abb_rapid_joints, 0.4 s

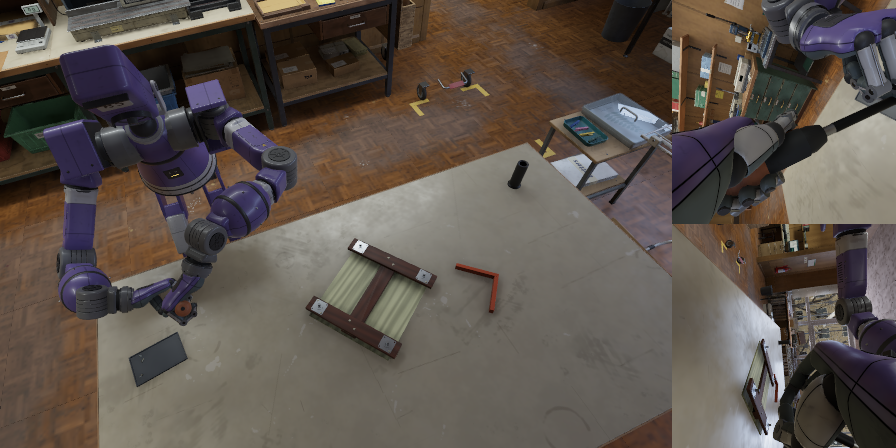R joints 65 28 -23 97 95 -74 -103, 544 -36 179, 54 55 -63, -55 80 23, 0, tips 17 41 106, 19 52 108, 7 44 64, -10 43 57. L joints 119 27 -80 82 80 -49 -39, 664 -10 277, 59 2 -81, -9 99 -4, 0, tips 65 -96 79, 21 -30 72, 5 -26 64, -11 -25 57. Torso joints 386. Base. Camera 1136 202 1119, -58 19 -79, 37 93 -5
T_ROB_R: MoveAbsJ [65.3,27.7,-23.0,96.7,94.9,-73.6,-102.7], vmax, fine, tool0;
T_ROB_R: g_MoveTo 0.0;
T_ROB_R: Set_thumb [17.2,40.5,106.2];
T_ROB_R: Set_index [19.2,52.1,107.7];
T_ROB_R: Set_middle [6.8,44.4,64.2];
T_ROB_R: Set_ring [-10.0,42.8,57.1];
T_ROB_L: MoveAbsJ [119.4,27.0,-80.0,82.5,80.4,-48.7,-38.6], vmax, fine, tool0;
T_ROB_L: g_MoveTo 0.0;
T_ROB_L: Set_thumb [65.0,-95.7,79.0];
T_ROB_L: Set_index [21.4,-29.5,71.7];
T_ROB_L: Set_middle [5.3,-25.6,64.2];
T_ROB_L: Set_ring [-11.1,-25.2,56.9];
Set_torso [385.8];
Set_base [0.0,0.0,0.0];

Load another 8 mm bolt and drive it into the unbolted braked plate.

T_ROB_R: MoveAbsJ [68.1,25.0,-21.8,86.1,104.0,-81.1,-112.5], vmax, fine, tool0;
T_ROB_R: Set_thumb [17.2,43.2,104.8];
T_ROB_R: Set_index [19.9,49.0,105.9];
T_ROB_R: Set_middle [6.8,44.5,64.2];
T_ROB_R: Set_ring [-10.0,42.4,56.4];
T_ROB_L: MoveAbsJ [115.6,28.2,-75.7,80.8,90.3,-44.9,-53.8], vmax, fine, tool0;
T_ROB_L: Set_thumb [64.3,-96.3,79.8];
T_ROB_L: Set_index [21.4,-29.6,68.6];
T_ROB_L: Set_middle [5.7,-28.9,60.6];
T_ROB_L: Set_ring [-11.6,-27.4,53.1];
Set_torso [384.2];
Set_base [-0.1,0.1,0.0];
